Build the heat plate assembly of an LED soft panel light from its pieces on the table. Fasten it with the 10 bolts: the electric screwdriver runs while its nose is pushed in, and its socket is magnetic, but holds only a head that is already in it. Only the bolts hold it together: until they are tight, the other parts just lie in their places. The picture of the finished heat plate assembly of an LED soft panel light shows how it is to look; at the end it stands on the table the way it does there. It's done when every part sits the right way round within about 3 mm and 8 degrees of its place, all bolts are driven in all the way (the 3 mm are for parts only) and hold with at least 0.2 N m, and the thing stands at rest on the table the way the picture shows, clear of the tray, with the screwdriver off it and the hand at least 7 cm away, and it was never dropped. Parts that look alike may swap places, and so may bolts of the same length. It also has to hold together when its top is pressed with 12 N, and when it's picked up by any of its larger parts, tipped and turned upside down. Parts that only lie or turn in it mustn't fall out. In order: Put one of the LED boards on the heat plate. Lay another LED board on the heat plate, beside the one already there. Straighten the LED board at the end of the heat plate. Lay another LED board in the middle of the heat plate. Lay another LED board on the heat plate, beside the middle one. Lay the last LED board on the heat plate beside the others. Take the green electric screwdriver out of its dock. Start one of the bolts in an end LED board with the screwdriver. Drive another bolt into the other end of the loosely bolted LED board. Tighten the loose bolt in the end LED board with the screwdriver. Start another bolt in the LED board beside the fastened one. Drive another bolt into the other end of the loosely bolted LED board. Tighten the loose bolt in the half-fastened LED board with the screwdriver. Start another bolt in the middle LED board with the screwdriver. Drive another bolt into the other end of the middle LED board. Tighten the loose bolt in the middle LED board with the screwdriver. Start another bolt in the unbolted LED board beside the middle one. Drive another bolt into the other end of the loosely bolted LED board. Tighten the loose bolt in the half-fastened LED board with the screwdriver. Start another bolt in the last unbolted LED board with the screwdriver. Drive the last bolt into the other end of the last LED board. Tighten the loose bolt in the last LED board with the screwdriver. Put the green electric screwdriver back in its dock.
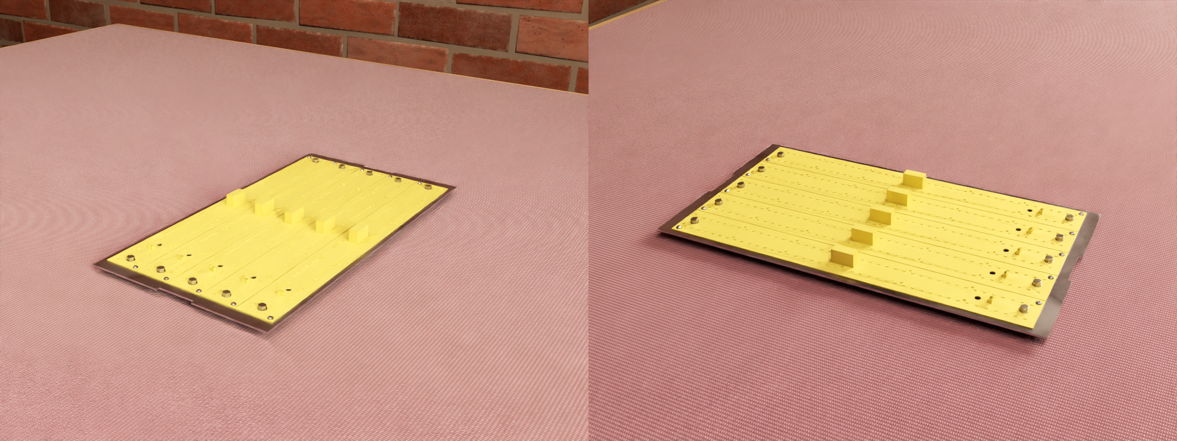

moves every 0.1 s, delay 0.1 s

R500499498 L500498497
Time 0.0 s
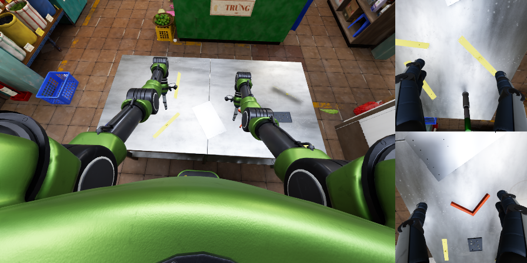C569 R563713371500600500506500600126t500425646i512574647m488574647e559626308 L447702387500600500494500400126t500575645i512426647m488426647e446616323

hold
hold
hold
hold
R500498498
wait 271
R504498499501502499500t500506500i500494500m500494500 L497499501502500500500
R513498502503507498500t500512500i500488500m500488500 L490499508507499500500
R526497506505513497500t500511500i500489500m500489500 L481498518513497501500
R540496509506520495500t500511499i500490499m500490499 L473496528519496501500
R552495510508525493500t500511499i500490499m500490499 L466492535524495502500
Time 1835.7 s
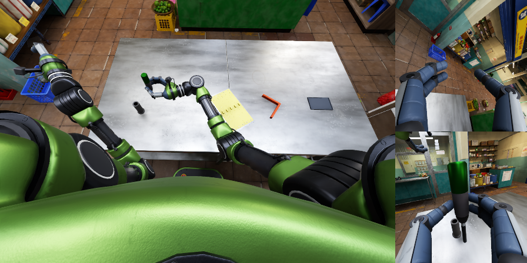C569 R436640366405501530530500595023t500480645i512520646m488520646e532641288 L353593353416517552523425562050t500534645i512467646m488467646e436653261

B499547500
B499541500
B499533501
B499526500
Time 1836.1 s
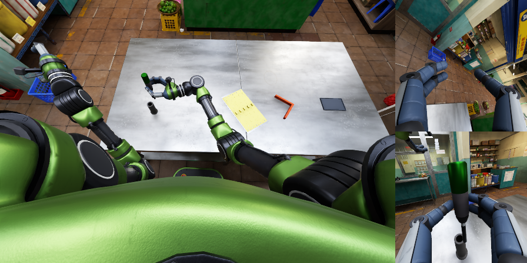C569 R442644363405501531531500595023t500480645i512520646m488520646e536644285 L359597351417517552523425562050t500534645i512467646m488467646e439656258

B500518500
B500510500
hold
hold
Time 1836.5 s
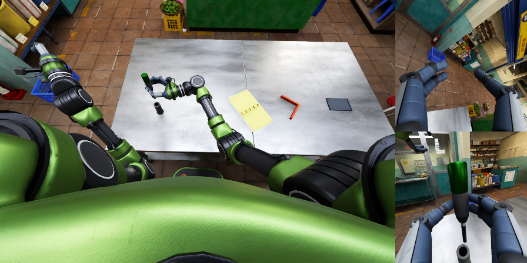C569 R442640365405501531531500595023t500480645i512520646m488520646e538640287 L359593352416517552523425562050t500534645i512467646m488467646e441652260

hold
hold
hold
hold
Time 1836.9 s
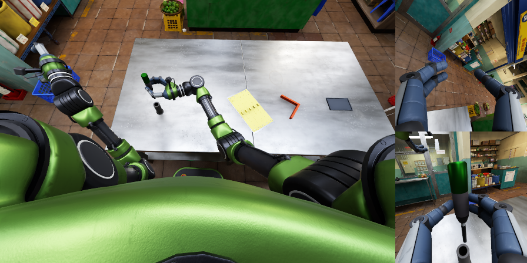C569 R442642365405501532532500595023t500480645i512520646m488520646e537642286 L360594353417517553524425562050t500534645i512467646m488467646e440654260

hold
hold
hold
hold
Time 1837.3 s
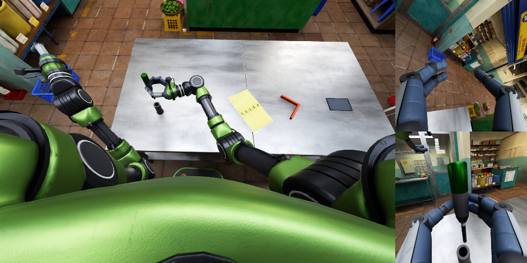C569 R442640365405501531531500595023t500480645i512520646m488520646e538640287 L359593352416517552523425562050t500534645i512467646m488467646e441652260

hold
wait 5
R502504497
R503512495
R504517494
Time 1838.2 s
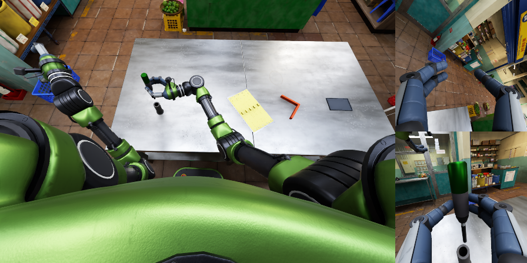C569 R441640365405501531531500595023t500480645i512520646m488520646e537640287 L359593352416517552523425562050t500534645i512467646m488467646e440652260

R503517495501500500500
R502512497
hold
R501502498
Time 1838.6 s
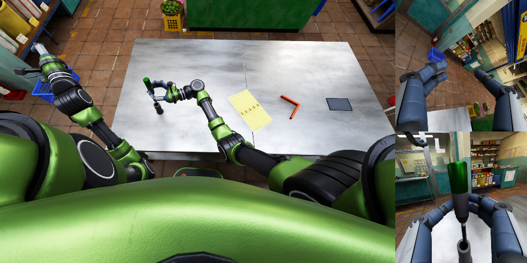C569 R442646364405500531531500595023t500480645i512520646m488520646e538641286 L359593352416517552523425562050t500534645i512467646m488467646e440652260

hold
hold
hold
R501498499
hold
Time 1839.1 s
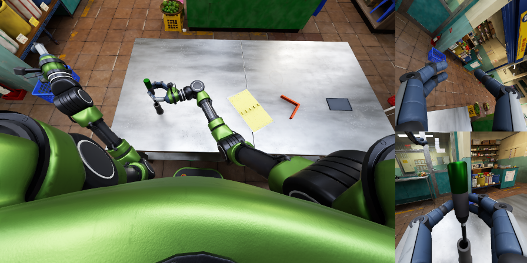C569 R442647364405501531531499595023t500480645i512520646m488520646e538641285 L359593352416517552523425562050t500534645i512467646m488467646e440652260

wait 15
R501500499
R500502499
R499504498
R499504498
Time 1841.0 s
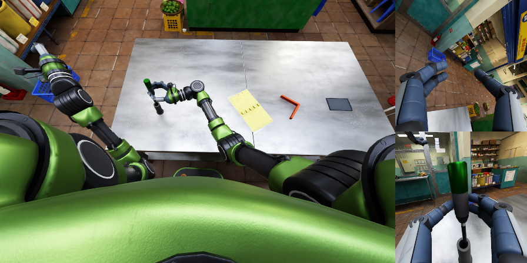C569 R442647364405501531531499595023t500480645i512520646m488520646e538641286 L359593352416517552523425562050t500534645i512467646m488467646e440652260

R499505498
R499505498
R499505498
R499505498
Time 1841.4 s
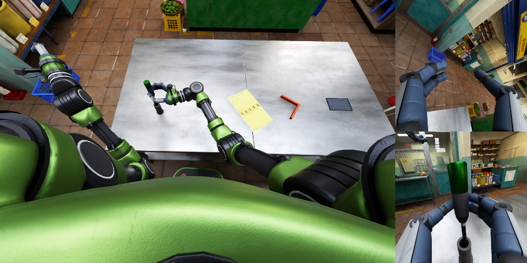C569 R441650363405501531531499595023t500480645i512520646m488520646e538641286 L359593352416517552523425562050t500534645i512467646m488467646e440652260

R500505498
R500505498
R500505498
R500506498
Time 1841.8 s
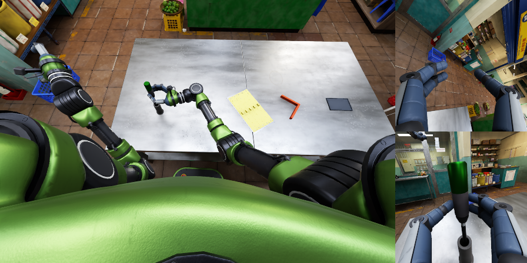C569 R441652363405500531531499595023t500480645i512520646m488520646e537641286 L359593352416517552523425562050t500534645i512467646m488467646e440652260

R500506499
R501506499
R501506499
R502506499
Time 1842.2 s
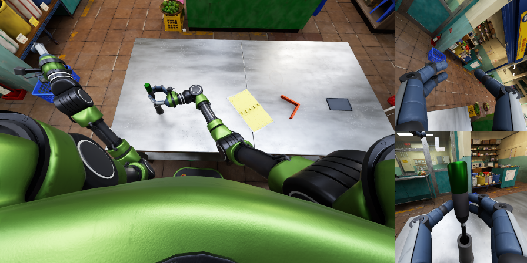C569 R441654363405500531531499595023t500480645i512520646m488520646e537641286 L359593352416517552523425562050t500534645i512467646m488467646e440652260

R501506499
R501505499
R501506499
R501506499
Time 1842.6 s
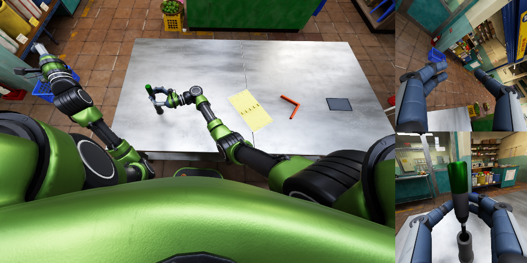C569 R441657363405501531531499595023t500480645i512520646m488520646e537640286 L359593352416517552523425562050t500534645i512467646m488467646e440652260

R502506499
R502506499
R502506499
R501506499
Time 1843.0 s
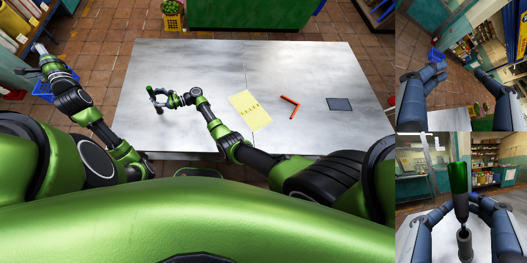C569 R441659363405501531531499595023t500480645i512520646m488520646e537640287 L359593352416517552523425562050t500534645i512467646m488467646e440652260

R501506499
R500506499
R501506499
R501506499
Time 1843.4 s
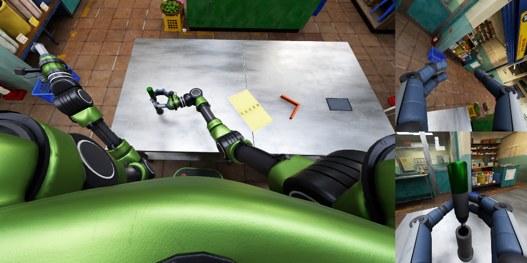C569 R441662363405501531531499595023t500480645i512520646m488520646e537640288 L359593352416517552523425562050t500534645i512467646m488467646e440652260

R501506499
R501506499
R501506499
R500506499
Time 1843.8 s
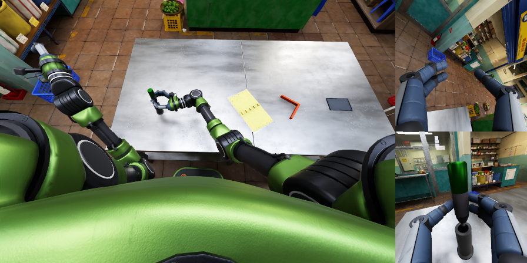C569 R441665363405501531531499595023t500480645i512520646m488520646e536639288 L359593352416517552523425562050t500534645i512467646m488467646e440652260

R500506499
R500506499
R501506499
R501507499
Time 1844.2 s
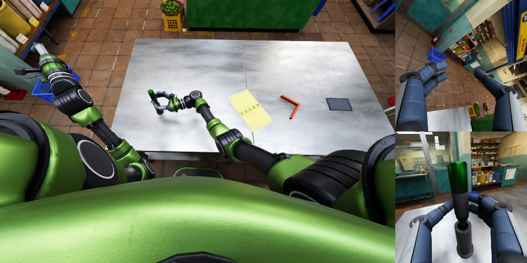C569 R441667363405500531531499595023t500480645i512520646m488520646e536638289 L359593352416517552523425562050t500534645i512467646m488467646e440652260

R501507498
R501506498
R501505498
R501503498
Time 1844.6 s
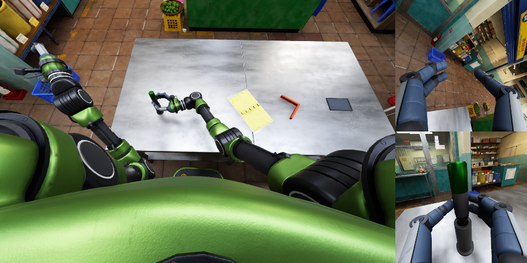C569 R441670363405500531531499595023t500480645i512519646m488520646e535638290 L359593352416517552523425562050t500534645i512467646m488467646e440652260

hold
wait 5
R501499499
R501500500
R501501500
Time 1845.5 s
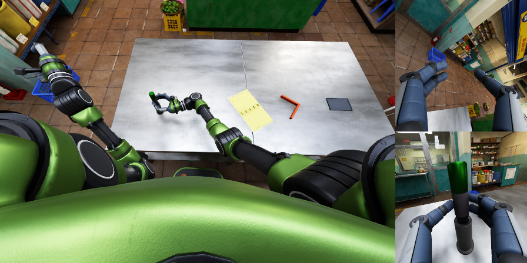C569 R441671363405501531531499595023t500480645i512519646m488520646e535637291 L359593352416517552523425562050t500534645i512467646m488467646e440652260

R501502499
R500503498
R500503498
R500502498
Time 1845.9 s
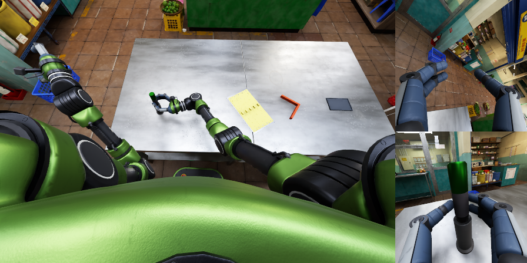C569 R441672363405501531531499595023t500480645i512519646m488520646e535637291 L359593352416517552523425562050t500534645i512467646m488467646e440652260

R501502499
R501502499
R501503499
R501503499
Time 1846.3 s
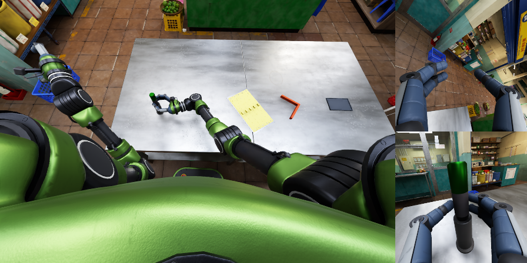C569 R441673363405500531531499595023t500480645i512520646m488520646e534636292 L359593352416517552523425562050t500534645i512467646m488467646e440652260

R501498499
hold
hold
hold
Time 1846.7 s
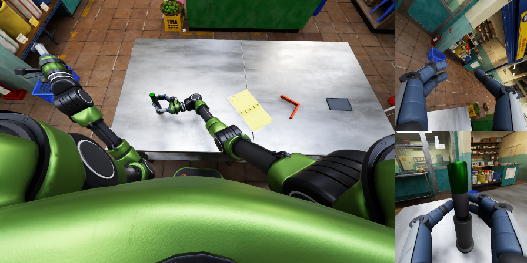C569 R440673363405501531531499595023t500480645i512520646m488520646e534636293 L359593352416517552523425562050t500534645i512467646m488467646e440652260

hold
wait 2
R501499499
Rt500515495i500487496m500488496
Rt500504499i500496499m500496499
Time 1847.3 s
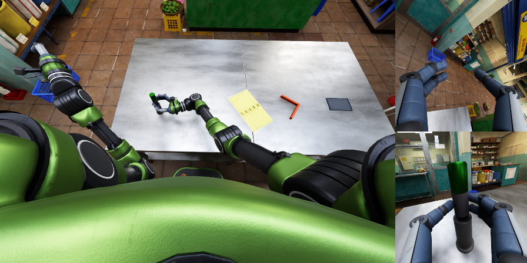C569 R440673363405501531531499595023t500480645i512520646m488520646e534636292 L359593352416517552523425562050t500534645i512467646m488467646e440652260

Rt500499500i500501500m500501500
Rt500498500i500502500m500502500
Rt500497500i500503500m500503500
Rt500496500i500504500m500504500
Rt500487500i500512500m500513500
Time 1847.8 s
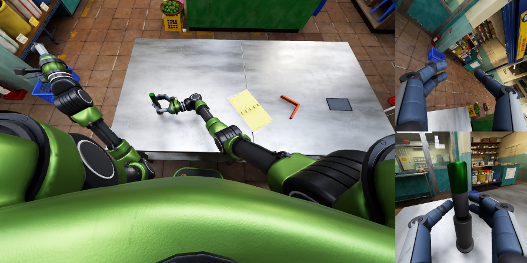C569 R440673363405501531531499595029t500476646i512522646m488522646e534636293 L359593352416517552523425562050t500534645i512467646m488467646e440652260

Rt500483500i500517500m500517500
Rm500514500
Ri500509500
hold
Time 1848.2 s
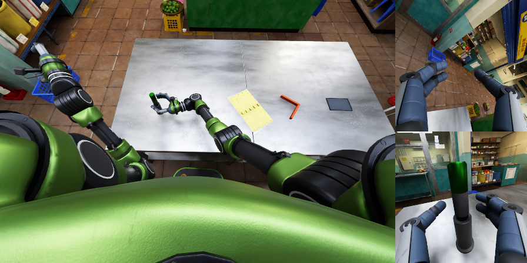C569 R440673363405501531531499595059t500461646i512537647m488537646e534636293 L359593352416517552523425562050t500534645i512467646m488467646e440652260

Rm500502500
hold
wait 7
R505499497
R513499494
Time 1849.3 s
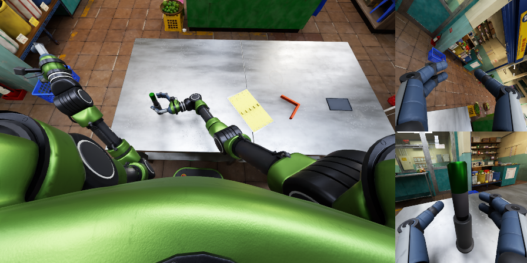C569 R440673363405501531531499595065t500458646i512541647m488541646e534636293 L359593352416517552523425562050t500534645i512467646m488467646e440652260

R523500491
R531499490
R534498489
R532498489
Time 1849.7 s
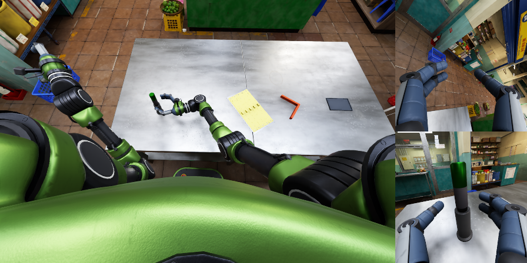C569 R447673361405501531531499595065t500458646i512541647m488541646e538640288 L359593352416517552523425562050t500534645i512467646m488467646e440652260

R525499490
R516499494
R507499497
hold
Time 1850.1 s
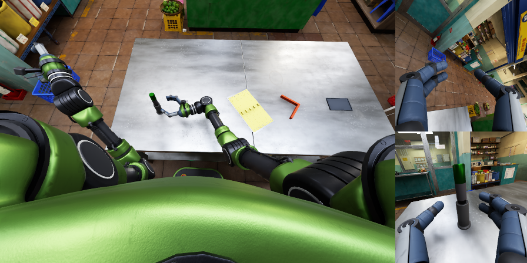C569 R457675358405501532532499595065t500458646i512541647m488541646e543646281 L359594353417517553524425562050t500534645i512467646m488467646e440654260

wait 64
Lt500501500m500499500
R507497502502502499500 L504502504499501499500t500510500i500491500m500490500
R517492506505505496500 L509506512498504498500t500518500i500482500m500482500
R531487511509510493500 L518513522497507496500t500524500i500476500m500476500
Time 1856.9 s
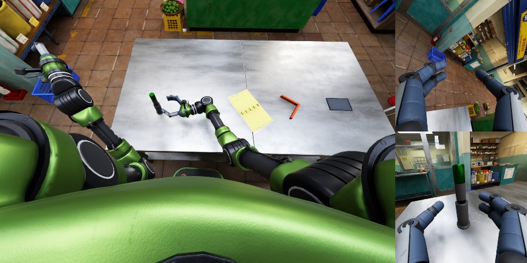C569 R457673359405501532532498595065t500458646i512541647m488541646e544644281 L359593353417518552523425562060t500539646i512462646m488462646e440652260

R542483515512514490500 L526520531496509494500t500525500i500476500m500476500
R550481518514517488500 L533525537495511493500t500518500i500481500m500481500
R555480519515518487500 L537527541494512492500
R557479518515519486500 L540528541493513492500
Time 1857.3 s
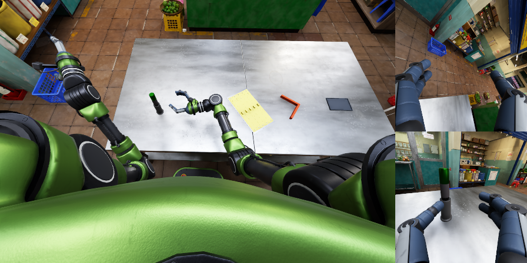C569 R469670363411506545544484588065t500458646i512541647m488541646e550650271 L367601363423525559525427563112t500565646i512436647m488436647e440654262

R558478516516519486500 L542528541493513492500
R558476514515519487500 L544528538493513492500
R558474513515519487500 L545527535493513492500
R558473512515519487500 L547528533492512492500
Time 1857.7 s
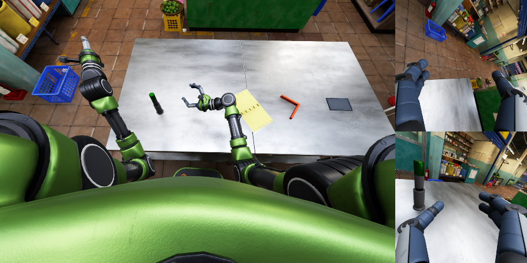C569 R492662370426510567558458570065t500458646i512541647m488541646e555653261 L383612379437538568528430565120t500569646i512432647m488432647e441654265

R557472511515518487500 L550529532492512493500
R556472510514518487500 L552528531492512493500
R555471509513518488500 L552527529492512493500
R556470508513519488500 L554526526491512493500
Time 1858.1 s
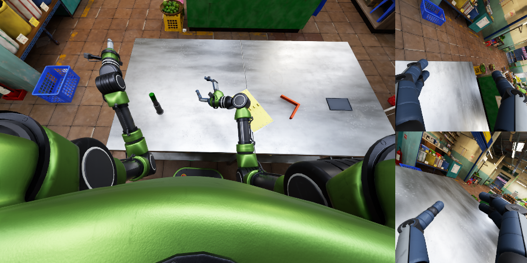C569 R509654374441508581562441551065t500458646i512541647m488541646e557654253 L398621389449548571531433568120t500569646i512432647m488432647e442653268

R557470506513519487500 L557527521491512494500
R558470505514518487500 L559528518491512494500
R559470502513518487500 L559528515491512494500
R558470501513518487500 L558527513491512494500
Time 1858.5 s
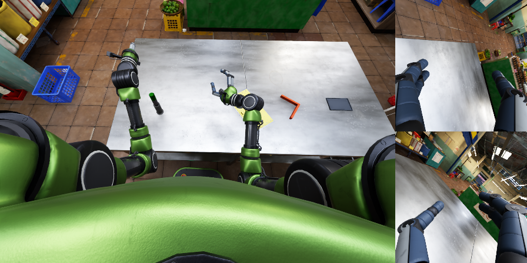C569 R531643377463501593559423524065t500458646i512541647m488541646e558655248 L420633398464560571537439570120t500569646i512432647m488432647e444652271

R557471500513518487500 L558528511491512495500
R555471497512518487500 L557528509491512495500
R555470492512518487500 L558527506490511496500
R555468489512518487500 L559526502490511496500
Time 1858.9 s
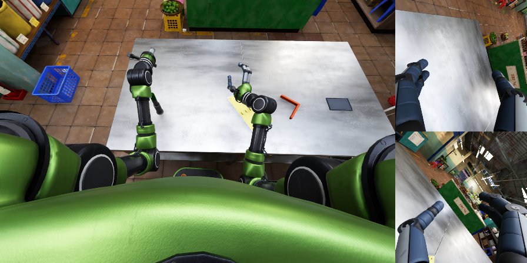C569 R551633377482491598549413501065t500458646i512541647m488541646e557655244 L440643402477569568543444571120t500569646i512432647m488432647e446652274

R555466489512518487500 L561525499490511496500
R556464490512517487500 L562525496490511496500
R556463489512517486500 L564524493489511496500
R555465487512518486500 L564524491489511497500
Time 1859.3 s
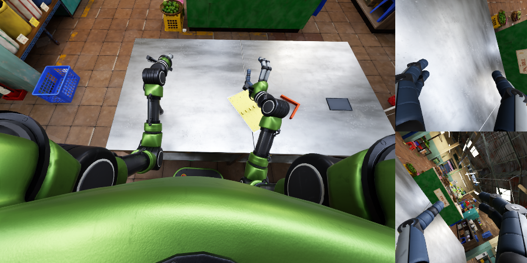C569 R571621374499479598533408480065t500458646i512541647m488541646e557655242 L461652402489578562550451572120t500569646i512432647m488432647e449651276

R553465485512518486500 L562524490489511497500
R550464483511518485500 L560524489489510498500
R548462481511518485500 L558524487489510498500
R546460480511518485500 L558524483489510499500
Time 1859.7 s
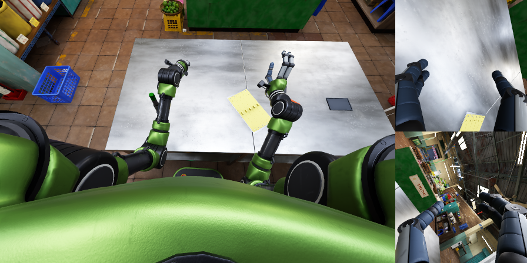C569 R589609369514465593511408463065t500458646i512541647m488541646e556655241 L482661399498586552557459571120t500569646i512432647m488432647e453650278

R546459479511518485500 L557524479489511499500
R545459478511518484500 L557523474489511499500
R544459475511518484500 L556522471489510500500
R543460473510518483500 L556522468489510500500
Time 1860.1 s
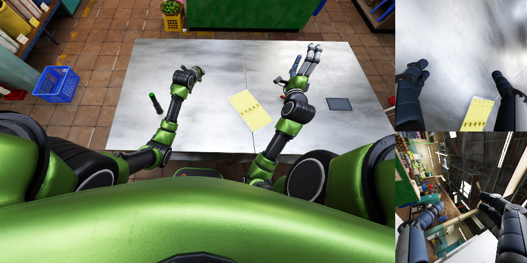C569 R603596363523452585489412454065t500458646i512541647m488541646e557655243 L499668393503591542564467569120t500569646i512432647m488432647e458649280

R541459471510519483500 L554521467489510501500
R540458469510519482500 L552521466488510501500
R540458468510519482500 L551520464489510501500
R539459467509519481500 L550520462489510502500
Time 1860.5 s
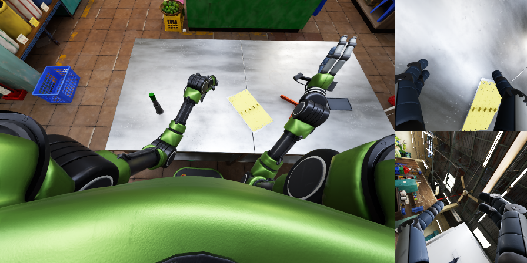C569 R618582354529438573461423449065t500458646i512541647m488541646e558655245 L518676381506596529573476565120t500569646i512432647m488432647e463649280

R537460466509519481500 L548520458489509502500
R532463467508519482500 L545519456489509503500
R527466469507517483500 L542518454489509503500
R521471473506515485500 L538516456490509504500
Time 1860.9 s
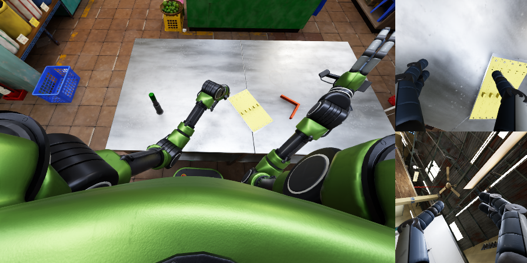C569 R631568342527425560435440454065t500458646i512541647m488541646e562655249 L535683367505599515580487559120t500569646i512432647m488432647e468647280

R516475477504512488500 L534513460491508503500
R510483483503509492500 L527510465492507503500
R505490490 L521508470493505502500
R500495495501502498500 L513505478496504502500
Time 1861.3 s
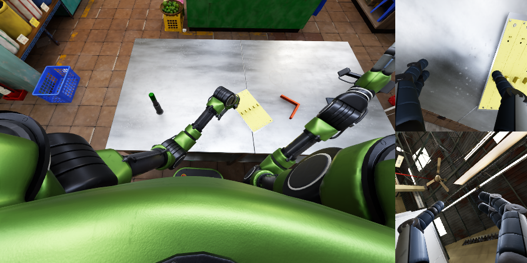C569 R637559334524418551419454463065t500458646i512541647m488541646e565654252 L548689352501600503586497551120t500569646i512432647m488432647e473646279

R499498498 L507502488498502501500
L502500495
hold
hold
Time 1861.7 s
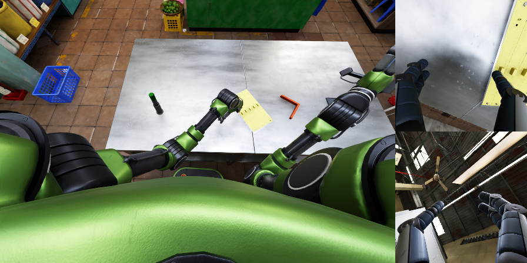C569 R638559333523417551419455463065t500458646i512541647m488541646e565654252 L551690348500600500587500549120t500569646i512432647m488432647e475646279

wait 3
B500495500
B500484500
B501471500
B501460500
